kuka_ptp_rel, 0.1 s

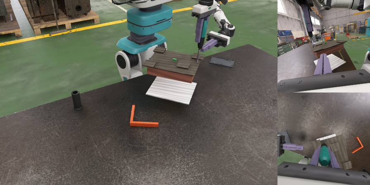R joints 107 24 -94 85 -75 95 60, 491 -102 310, 0 -1 -100, 2 -100 1, 27. L joints 35 47 -56 92 -38 52 -96, 430 41 185, 0 -99 -14, -100 0 -1, 2. Torso joints 394. Base. Camera 1111 -1067 802, -60 54 -59, 67 74 0

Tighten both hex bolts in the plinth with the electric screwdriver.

R: PTP_REL {A1 -0.58, A2 0.60, A3 1.00, A4 0.65, A5 -0.65, A6 0.24, A7 -10.42}
R: GRIP(16.8)
L: PTP_REL {A1 0.00, A2 0.01, A3 -0.01, A4 0.05, A5 -0.02, A6 -0.04, A7 0.02}
L: GRIP(0.1)
